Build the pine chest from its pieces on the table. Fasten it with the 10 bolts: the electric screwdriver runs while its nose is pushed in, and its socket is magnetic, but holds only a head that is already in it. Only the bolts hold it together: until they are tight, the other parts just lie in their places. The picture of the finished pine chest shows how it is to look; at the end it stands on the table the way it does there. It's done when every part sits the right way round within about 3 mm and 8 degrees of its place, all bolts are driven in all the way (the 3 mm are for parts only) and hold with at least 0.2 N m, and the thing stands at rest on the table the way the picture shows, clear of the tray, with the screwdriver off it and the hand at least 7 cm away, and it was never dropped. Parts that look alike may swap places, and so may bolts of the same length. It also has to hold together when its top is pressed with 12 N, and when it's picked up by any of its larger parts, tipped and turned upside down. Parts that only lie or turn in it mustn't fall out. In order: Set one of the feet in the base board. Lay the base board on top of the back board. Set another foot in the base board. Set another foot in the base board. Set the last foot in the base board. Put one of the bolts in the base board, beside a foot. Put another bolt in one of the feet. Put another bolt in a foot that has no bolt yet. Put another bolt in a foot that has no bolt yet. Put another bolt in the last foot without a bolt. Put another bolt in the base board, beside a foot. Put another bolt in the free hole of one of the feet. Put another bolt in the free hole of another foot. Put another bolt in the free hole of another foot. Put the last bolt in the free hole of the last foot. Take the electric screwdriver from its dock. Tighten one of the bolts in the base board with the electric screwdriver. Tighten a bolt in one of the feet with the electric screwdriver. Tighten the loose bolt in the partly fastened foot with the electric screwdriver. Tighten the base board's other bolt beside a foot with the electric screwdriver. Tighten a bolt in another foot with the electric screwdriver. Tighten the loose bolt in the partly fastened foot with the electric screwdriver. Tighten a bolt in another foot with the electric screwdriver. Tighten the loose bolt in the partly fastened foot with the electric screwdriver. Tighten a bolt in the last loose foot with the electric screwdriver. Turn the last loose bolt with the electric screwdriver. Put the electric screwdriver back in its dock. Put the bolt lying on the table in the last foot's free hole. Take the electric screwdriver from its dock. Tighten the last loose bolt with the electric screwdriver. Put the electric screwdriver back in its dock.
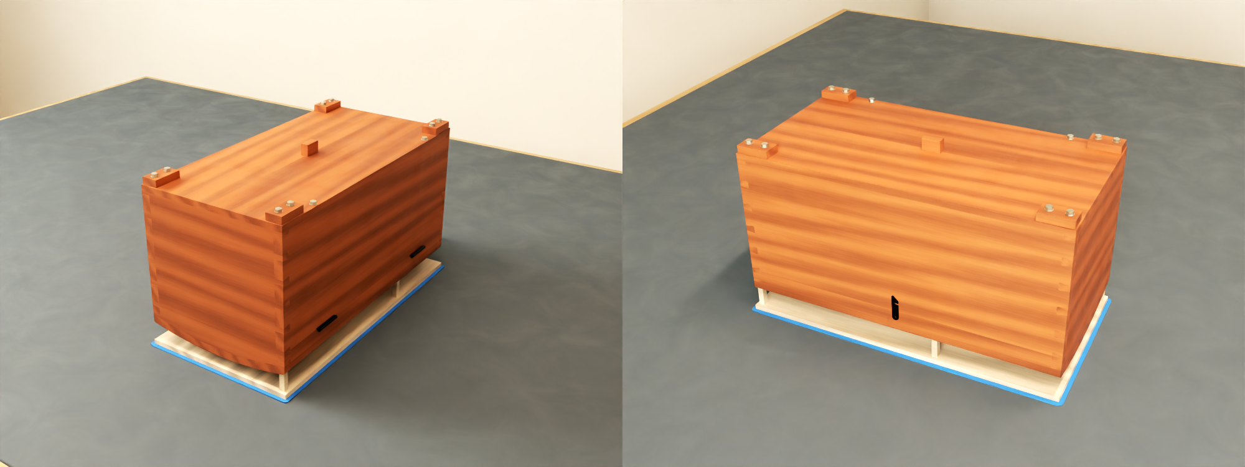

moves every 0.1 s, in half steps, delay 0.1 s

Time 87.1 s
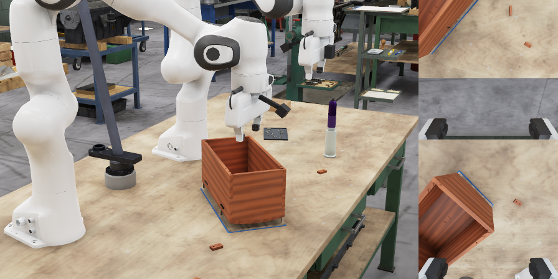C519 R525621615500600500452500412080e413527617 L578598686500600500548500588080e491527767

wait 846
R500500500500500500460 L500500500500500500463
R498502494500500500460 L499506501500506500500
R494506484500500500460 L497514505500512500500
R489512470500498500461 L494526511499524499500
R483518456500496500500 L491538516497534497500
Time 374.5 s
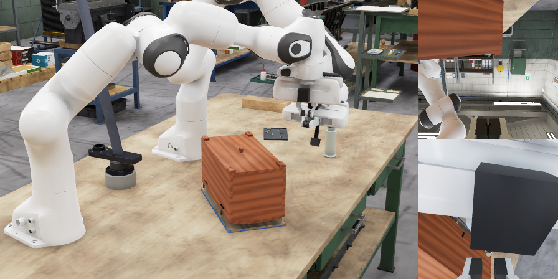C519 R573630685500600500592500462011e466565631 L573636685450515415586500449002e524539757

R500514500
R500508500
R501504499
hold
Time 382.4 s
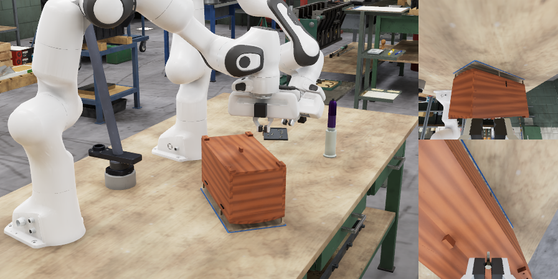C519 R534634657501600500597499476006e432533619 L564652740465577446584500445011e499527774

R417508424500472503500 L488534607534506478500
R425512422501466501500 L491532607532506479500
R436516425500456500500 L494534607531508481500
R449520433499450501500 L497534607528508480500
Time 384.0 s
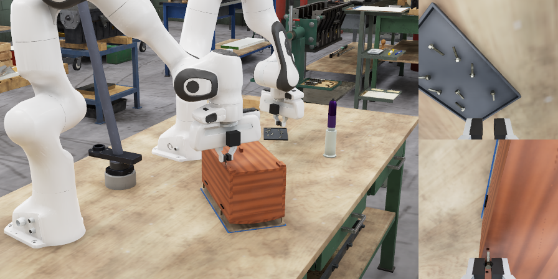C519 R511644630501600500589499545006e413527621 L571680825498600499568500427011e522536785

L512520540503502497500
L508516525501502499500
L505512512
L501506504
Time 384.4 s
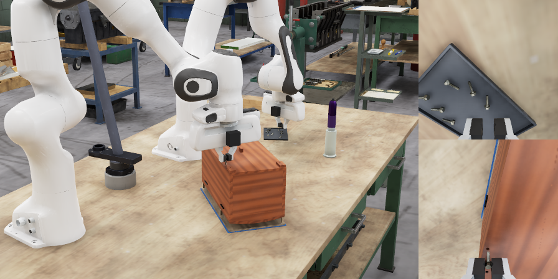C519 R511644630501600500589499545006e413527621 L572684831500600499567500426011e527540789

hold
hold
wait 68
L499504499
L499508499
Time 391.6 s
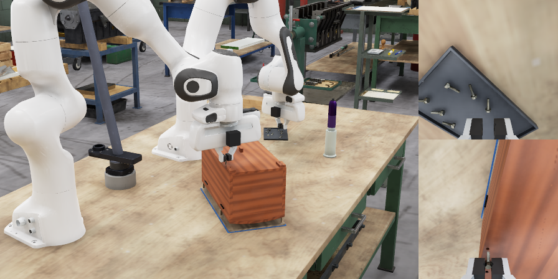C519 R511644630501600500589499545006e413527621 L573684831500600500567500426011e527540789

R499502499 L496514498
R499504499 L495518497
R500504500 L495520494
R500504500 L497518497
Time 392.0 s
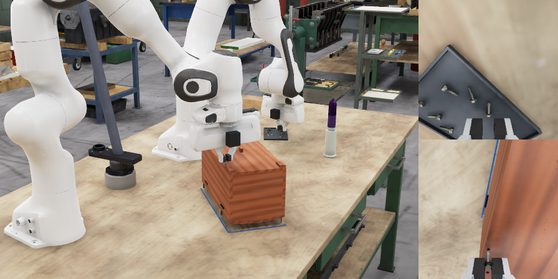C519 R511644630501600500589499545006e414528621 L572687830500600500567500426011e530542790

R500506500 L500512500
R500508500 L500508500
R500506500 L500504500
R500504500
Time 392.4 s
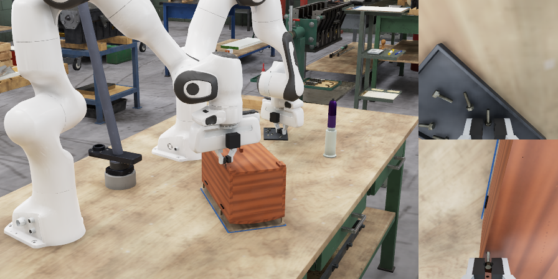C519 R511646630501600500589499545006e415528621 L572690830500600500567500426011e531543791

L500502500
hold
hold
L500498500500500500496
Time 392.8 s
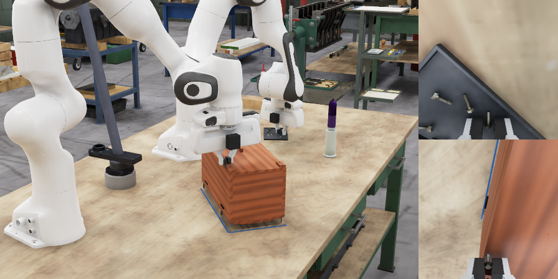C519 R511646630501600500589499545006e415528621 L572690830500600500567500426011e531543791

hold
hold
hold
hold
L500500500500500500497
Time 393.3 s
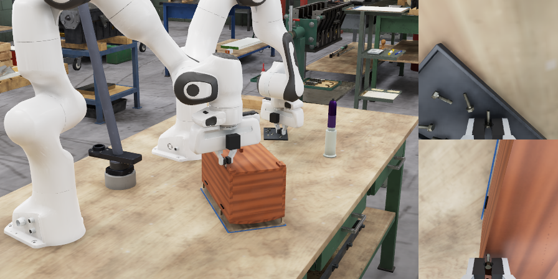C519 R511646630501600500589499545006e415528621 L572690830500600500567500426007e531543791

hold
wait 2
L499500499
L497498497
L493498493
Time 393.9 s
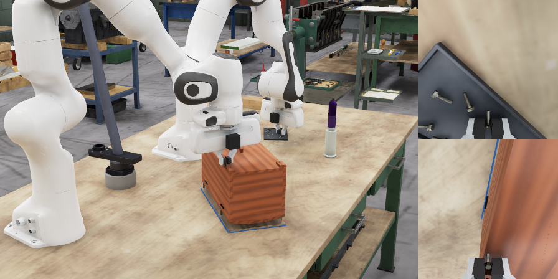C519 R511646630501600500589499545006e415528621 L571690830500600500567500426006e531543791

L488498489
L488502489
L491502492
L496502496
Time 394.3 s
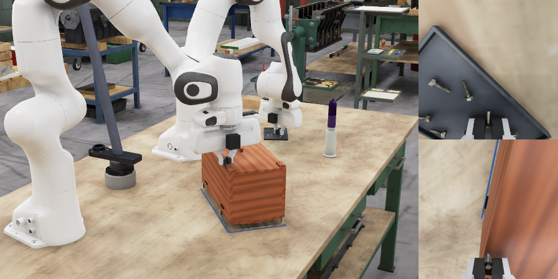C519 R511646630501600500589499545006e415528621 L569690828500600500567500426006e530542791

L499502499
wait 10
L500502500500500500504
hold
hold
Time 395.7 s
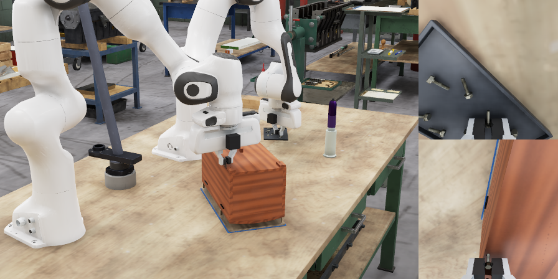C519 R511646630501600500589499545006e415528621 L569690828500600500567500426010e530542791

hold
R500502500
R500504500
R500504500
R500504500
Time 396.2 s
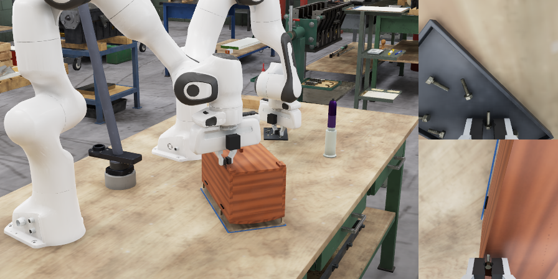C519 R511647630501600500589499545006e415528620 L569690828500600500567500426010e530542791

R500504500 L500498500
R500504500 L500496500
R500502500 L500494500
R500502497 L500490500
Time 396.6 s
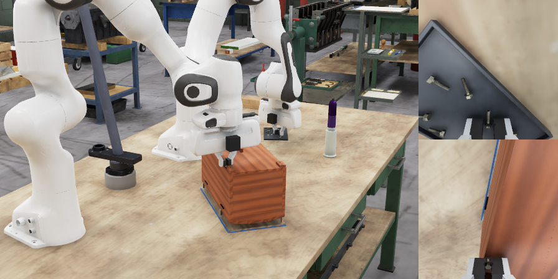C519 R511647630501600500589499545006e416528620 L569689828500600500567500426010e530542791

L501484501500500500503
R500502500 L503480503
L503482503500500500496
L501484501
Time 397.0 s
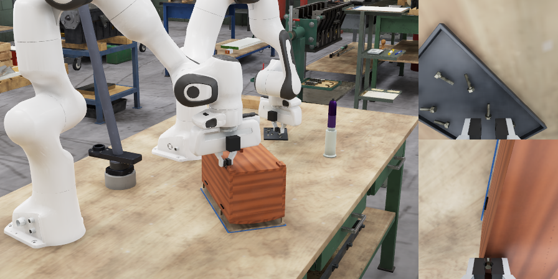C519 R511647630501600500590499545006e416528620 L569686828500600500567500426013e527540789

R497502500 L501486501
L501490501
R499502499 L503494503
hold
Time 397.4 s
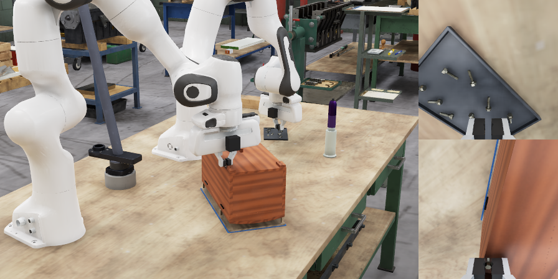C519 R511647630501600500589499545006e416528620 L570684828500600500567500426006e525538788

R500502500 L501502501
L500502500
hold
hold
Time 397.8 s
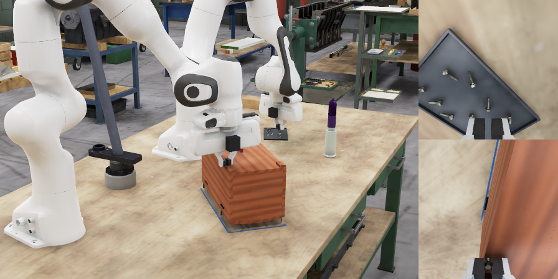C519 R511647630501600500589499545006e416528620 L570684828500600500567500426006e525539788

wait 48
R500502500500498500514 L500502500
R500502500500498500505 L501504501
R500502500500500500500 L504510504
L508516506500502500500
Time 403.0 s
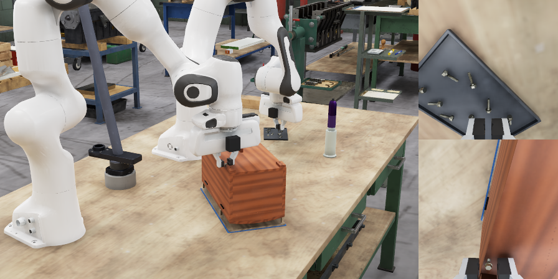C519 R511648630501600500589499545020e416528620 L570685829500600500567500426006e526539789

L508520506
L508520506500502500500
R500498500 L505518506500502500500
R500496500 L503514503
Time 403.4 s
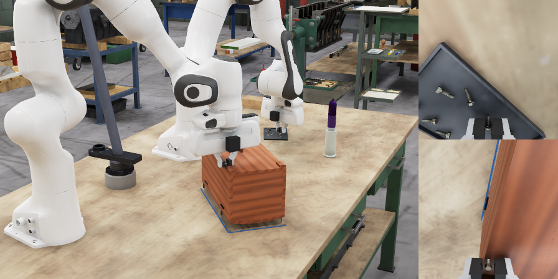C519 R511647630501600500589499545011e416528620 L572689830500600500566500425006e530543791

R500494500
R501488501 L500502500
R504484504 L500502500
R511478509
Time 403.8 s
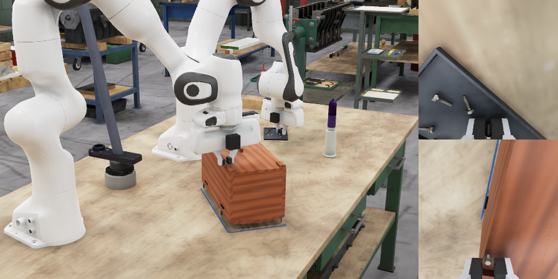C519 R512645630501600500589499545011e414528621 L572690830500600500566500425006e531543792

R519476515
R531472529500502500500
R542470541500504500500
R554470551500506500500
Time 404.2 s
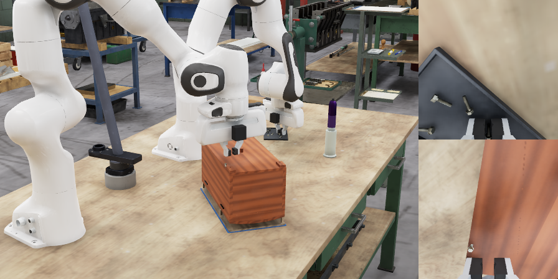C519 R518639636501600500590499544011e417528621 L572690830500600500566500425006e531543792

R565472558500508500500
R571476565500510500500
R575480570500514500500
R578482570501518499500
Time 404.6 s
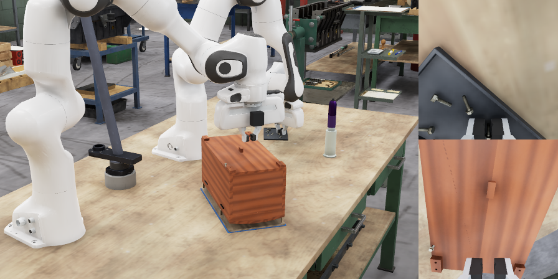C519 R532634649500600499593500536011e429532618 L572690830500600500566500425006e531543792

R581484570501520499500
R581484570501524499500
R579486571500530500500
R579484571500536497500
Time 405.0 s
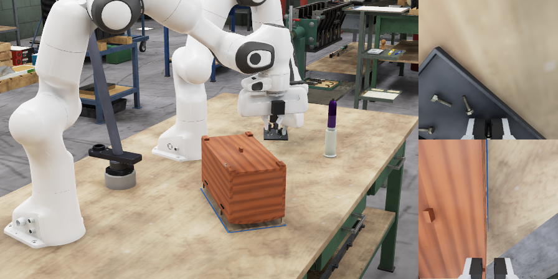C519 R549630664499600500598501518011e445541619 L572690830500600500566500425006e531543792

R579484571500542497500
R574484565500546497500
R564488560500546500500
R555492553499544499500
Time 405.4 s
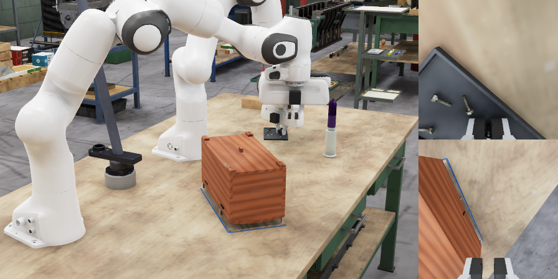C519 R565627678499600500599501485011e459554626 L572690830500600500566500425006e531543792

R546496542500538497500
R532498530500528497500
R522500518500520497500
R511504512500510500500
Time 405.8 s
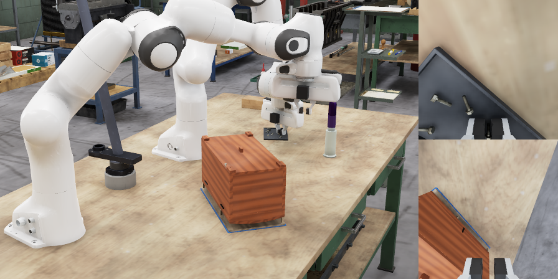C519 R572627685500600500593500463011e464563633 L572690830500600500566500425006e531543792

R505504503500504500500
hold
hold
hold
hold
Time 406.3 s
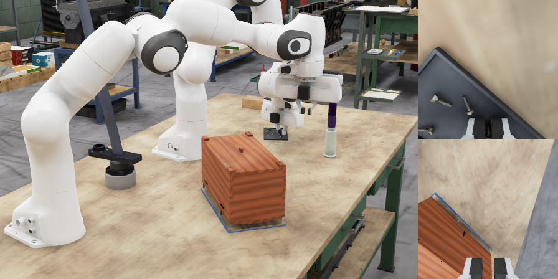C519 R573627685500600500592500461011e465564633 L572690830500600500566500425006e531543792

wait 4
L500500500500500500494
hold
hold
hold
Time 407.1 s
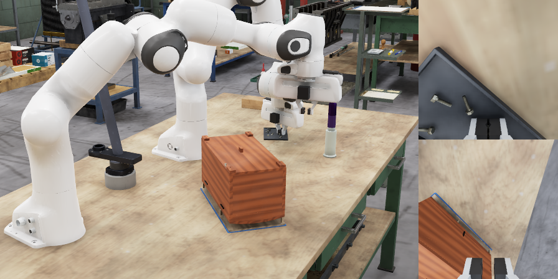C519 R573627685500600500592500461011e465564633 L572690830500600500566500425002e531543792

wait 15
L500496500
L501492499
L499486496500498500500
L495482488499496501500
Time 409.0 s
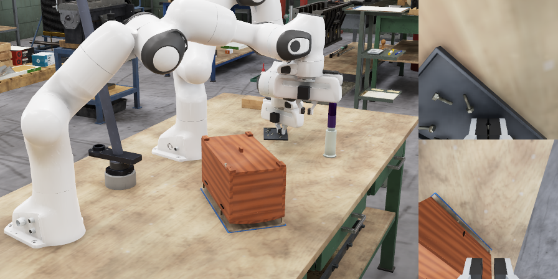C519 R573627685500600500592500461011e465564633 L572689830500600500566500425002e530542791

L490474477497494503500
L487466464497492505500
L482460447494488508500
L477458432490486509500
